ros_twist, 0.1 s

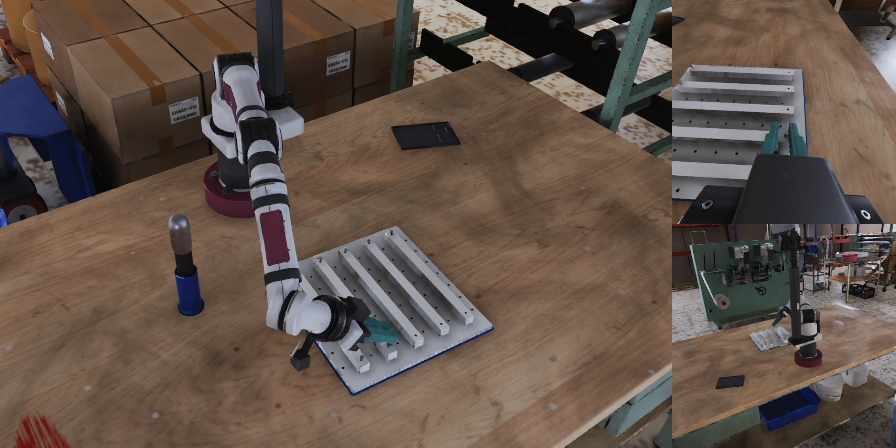R 525 -19 63, 3 76 -65, 99 -9 -6, 13. Camera 1101 -553 968, -61 45 -65, 57 82 3

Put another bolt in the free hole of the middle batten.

twist: {linear: {x: -0.149, y: 0.151, z: 0.035}, angular: {x: -0.12, y: 0.52, z: 0.27}}
gripper: {position: 0.013}
